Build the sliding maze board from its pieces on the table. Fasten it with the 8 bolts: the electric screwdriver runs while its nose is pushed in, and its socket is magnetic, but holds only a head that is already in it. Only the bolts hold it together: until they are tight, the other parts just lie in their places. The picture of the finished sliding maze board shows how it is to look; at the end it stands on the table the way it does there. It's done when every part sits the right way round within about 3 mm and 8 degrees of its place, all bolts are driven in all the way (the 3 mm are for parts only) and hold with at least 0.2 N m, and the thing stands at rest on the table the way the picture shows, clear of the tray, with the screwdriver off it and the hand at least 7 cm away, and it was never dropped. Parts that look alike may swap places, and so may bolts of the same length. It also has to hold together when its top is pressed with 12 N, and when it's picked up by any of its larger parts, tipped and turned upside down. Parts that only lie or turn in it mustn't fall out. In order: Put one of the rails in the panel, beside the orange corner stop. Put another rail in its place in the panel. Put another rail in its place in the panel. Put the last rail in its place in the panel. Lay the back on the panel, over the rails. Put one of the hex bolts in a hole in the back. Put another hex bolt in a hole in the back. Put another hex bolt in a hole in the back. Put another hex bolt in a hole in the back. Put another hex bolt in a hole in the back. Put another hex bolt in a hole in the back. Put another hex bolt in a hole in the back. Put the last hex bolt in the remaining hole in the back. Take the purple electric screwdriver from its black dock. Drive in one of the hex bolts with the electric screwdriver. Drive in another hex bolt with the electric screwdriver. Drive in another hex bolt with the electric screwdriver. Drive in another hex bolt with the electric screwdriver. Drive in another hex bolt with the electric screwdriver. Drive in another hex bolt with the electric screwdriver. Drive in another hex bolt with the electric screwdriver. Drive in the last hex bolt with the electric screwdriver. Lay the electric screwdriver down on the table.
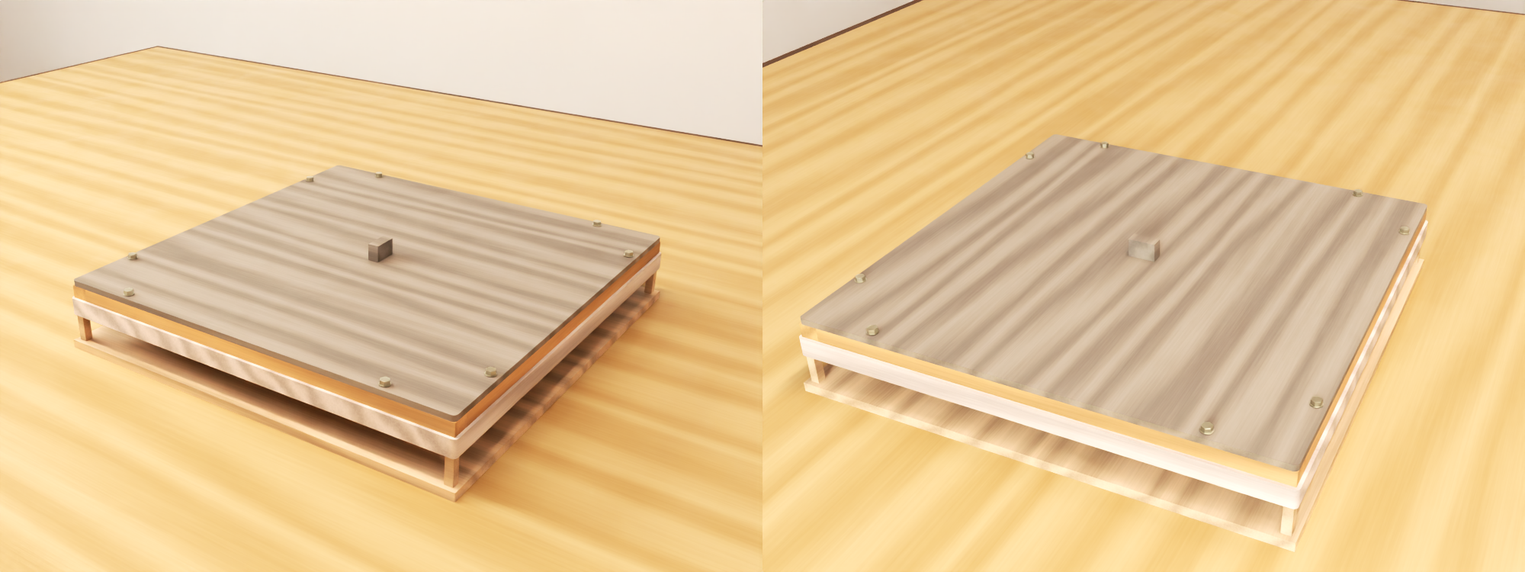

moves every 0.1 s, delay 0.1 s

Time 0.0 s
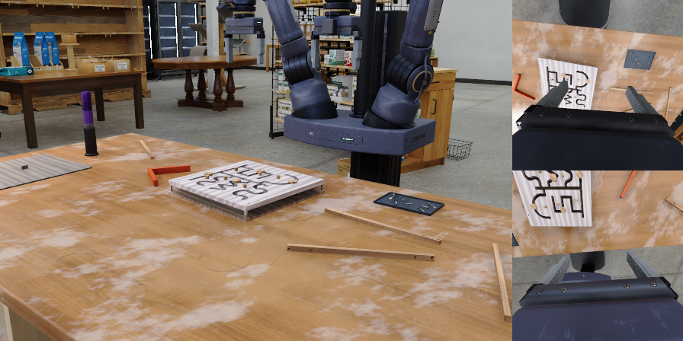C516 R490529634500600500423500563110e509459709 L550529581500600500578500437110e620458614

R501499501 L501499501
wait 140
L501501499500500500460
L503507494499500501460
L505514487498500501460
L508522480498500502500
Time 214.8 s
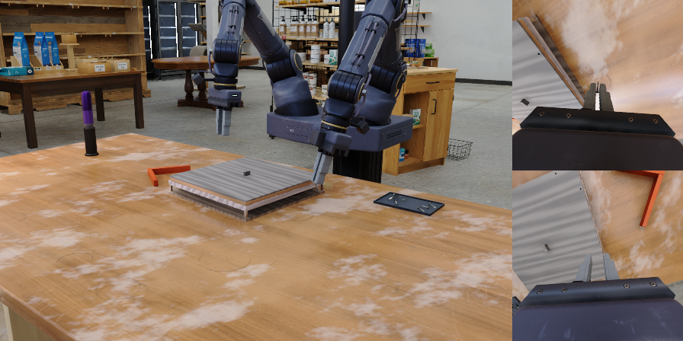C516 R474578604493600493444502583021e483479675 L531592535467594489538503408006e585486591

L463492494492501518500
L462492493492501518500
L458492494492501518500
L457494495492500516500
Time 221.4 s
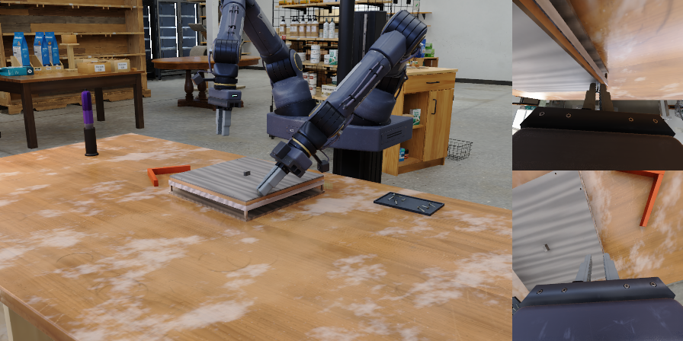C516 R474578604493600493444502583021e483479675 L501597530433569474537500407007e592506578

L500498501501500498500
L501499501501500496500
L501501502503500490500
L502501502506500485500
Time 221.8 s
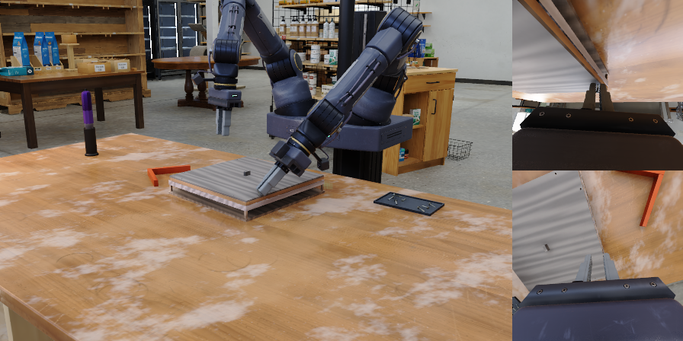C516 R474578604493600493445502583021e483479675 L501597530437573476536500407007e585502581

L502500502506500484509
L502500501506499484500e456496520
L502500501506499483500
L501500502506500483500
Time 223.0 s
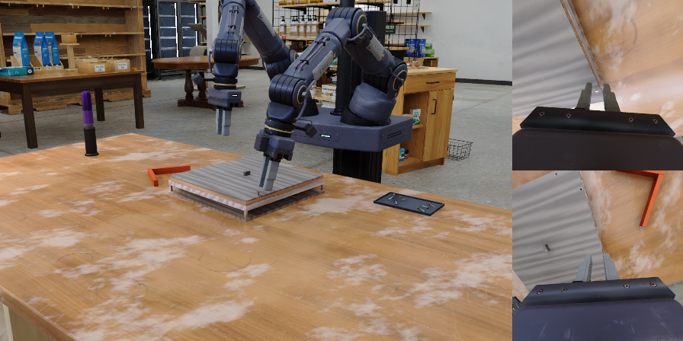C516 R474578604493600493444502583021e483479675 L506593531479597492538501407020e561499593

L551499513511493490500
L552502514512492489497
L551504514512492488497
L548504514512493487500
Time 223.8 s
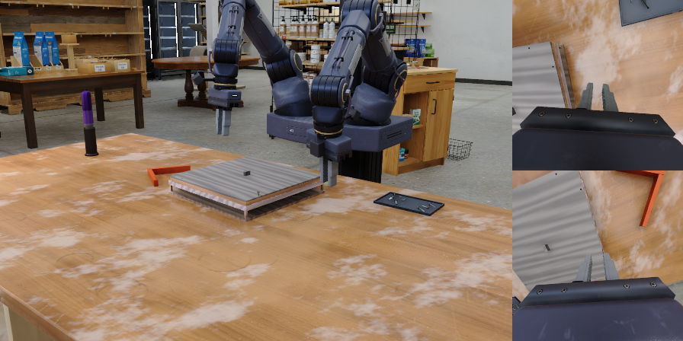C516 R474578604493600493444502583021e483479675 L548595542511596524560513421017e568497589

L544503512510493485496
L544503513509493486509
L545503514509493485500e499514493
L546503514509494485500
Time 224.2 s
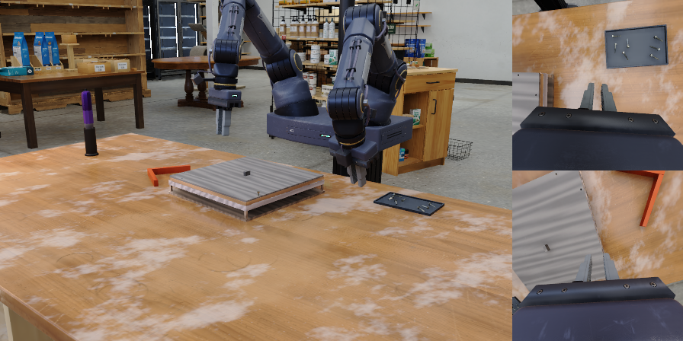C516 R474578604493600493444502583021e483479675 L568597547528587541571510430013e569502586

L547504513508495485497
L547506512507495487500
L540509512506496489500
L529512509504497492509
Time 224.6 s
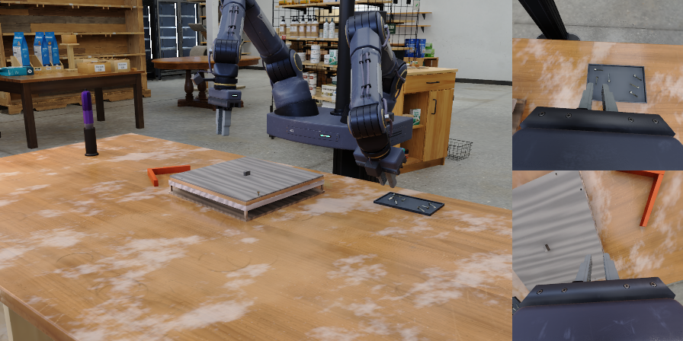C516 R474578604493600493444502583021e483479675 L588599552541574553577503437014e571508583

L516515505
L507514502500500499500
L502507501
L500501501500500500497
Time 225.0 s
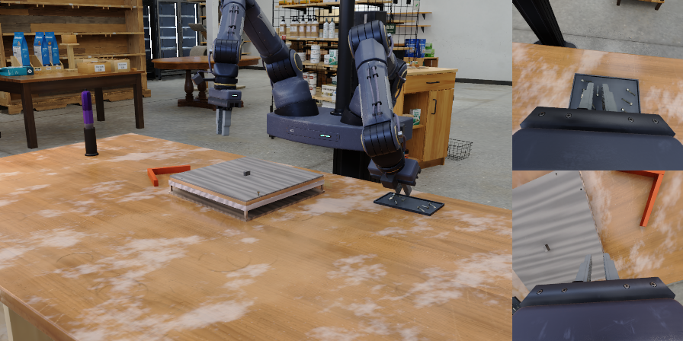C516 R474578604493600493444502583021e483479675 L594605554544570556579500438015e572512581

hold
hold
hold
hold
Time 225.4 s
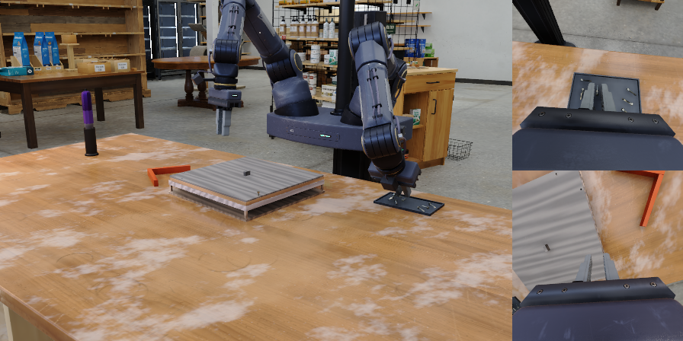C516 R474578604493600493444502583021e483479675 L594606554544570556579500438012e572512581

hold
hold
L500499501499500500504
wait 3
L500499501500500500497
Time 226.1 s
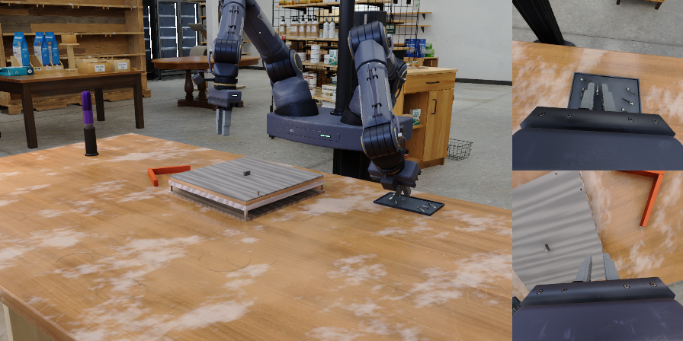C516 R474578604493600493444502583021e483479675 L594606554544571555579500438016e572512581

hold
hold
L500499501500500500496
L500499501500500500509
hold
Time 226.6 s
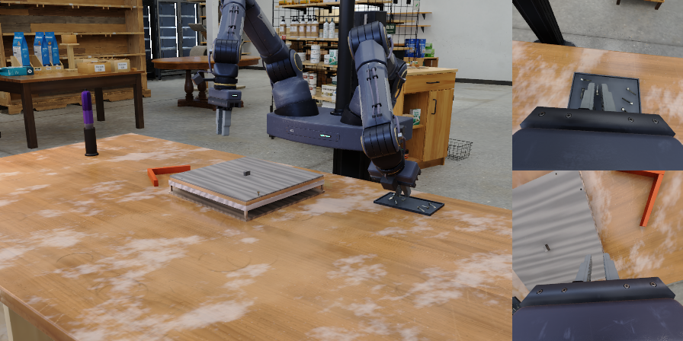C516 R474578604493600493444502583021e483479675 L594606554544571556579500438012e572512581

hold
hold
L500499501500500500497
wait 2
L500499501500500500509
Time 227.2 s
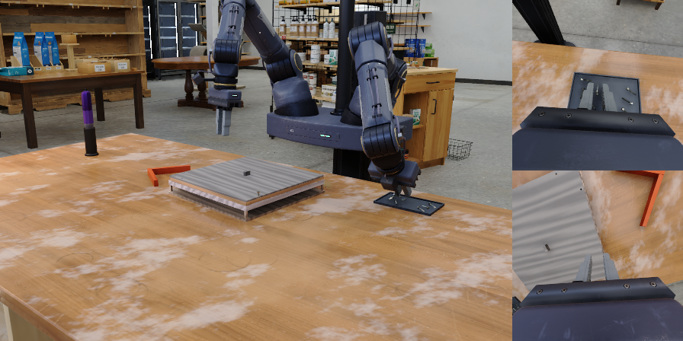C516 R474578604493600493444502583021e483479675 L594606554544571556579500438015e572512581

hold
hold
hold
hold
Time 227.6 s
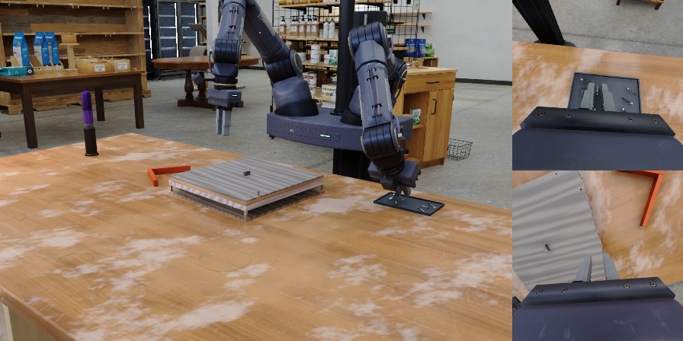C516 R474578604493600493444502583021e483479675 L594606554544571556579500438014e572512581

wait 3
L500499501500500500503
hold
hold
L501499501500500500497
hold
hold
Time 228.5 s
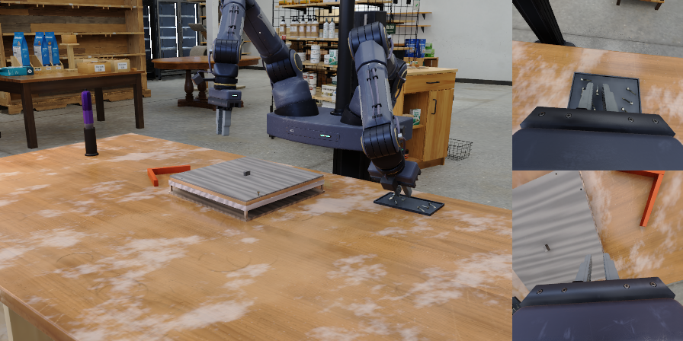C516 R474578604493600493444502583021e483479675 L594606554544570556579500438017e572512581

hold
L500501501499500500506
L500504501
L500506501500499500500
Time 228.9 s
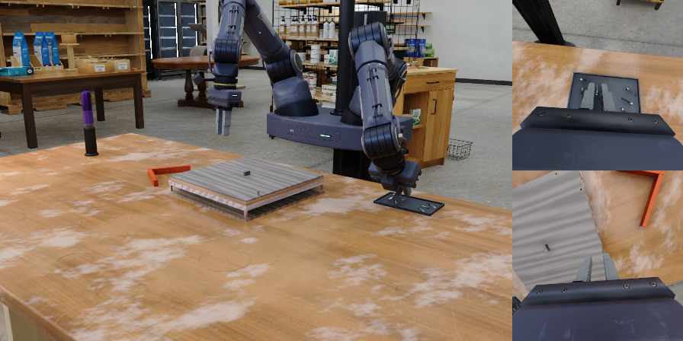C516 R474578604493600493444502583021e483479675 L594606554544571555579500438012e572513581

L500506500
L500505500
L500503501
L500502501
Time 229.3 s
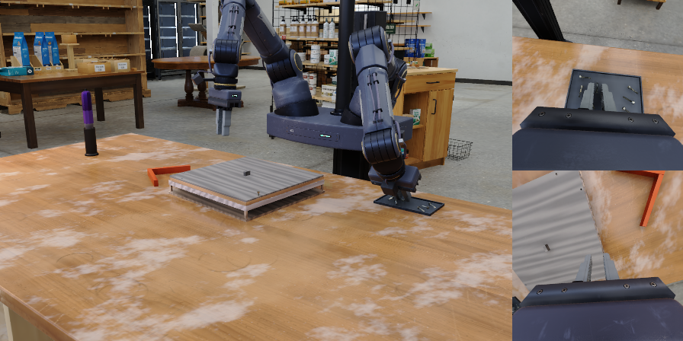C516 R474578604493600493444502583021e483479675 L594609554543571556579500439013e572515580

L500501501500500500487
hold
hold
hold
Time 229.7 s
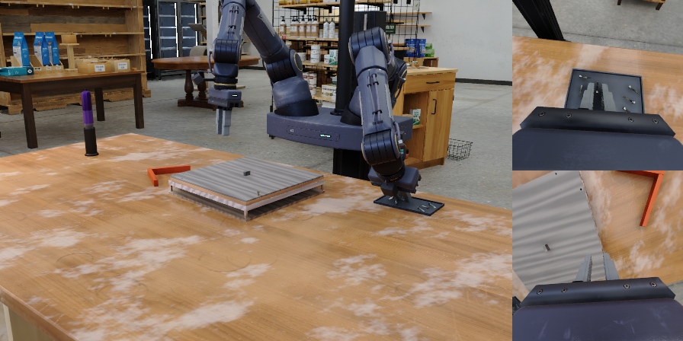C516 R474578604493600493444502583021e483479675 L594609554544570556579500439012e572516580

hold
hold
L499500502
L498493502
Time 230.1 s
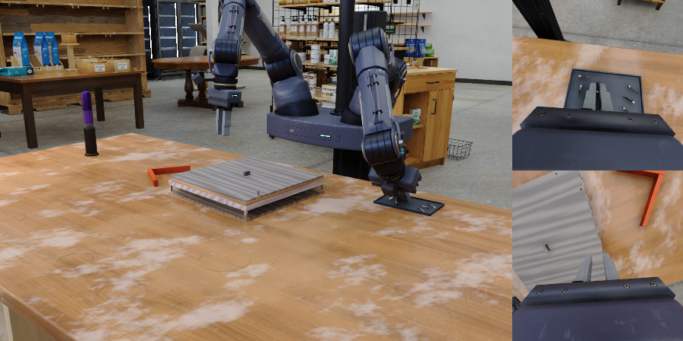C516 R474578604493600493444502583021e483479675 L594609553544570556579500439006e572516580

L495484501
L484479498497500502500
L470480494493500505500
L459484493490501509500
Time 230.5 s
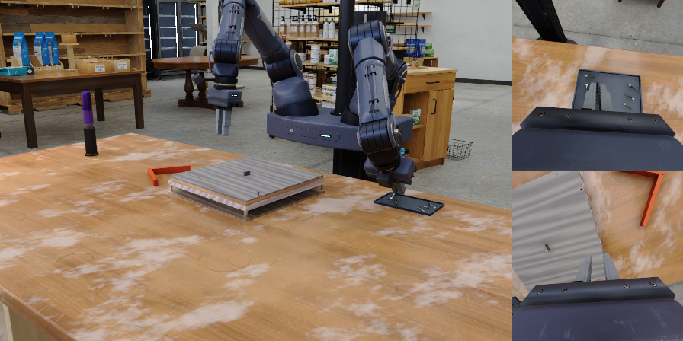C516 R474578604493600493445502583021e483479675 L587602552541575553579500439006e570509583

L452488492488501511500
L451492492487500512500e489482514
L453494492487500512500
L457495492486501512500
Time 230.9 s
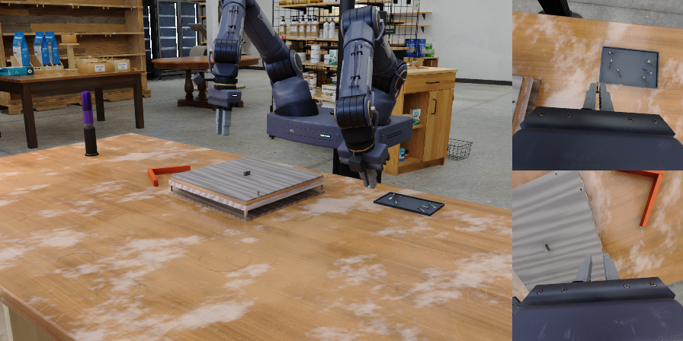C516 R474578604493600493444502583021e483479675 L566598548527589537578502438006e566500589

L459495493486501513500
L460494493486501513500
L461494491486501512500
L462494491487500511500
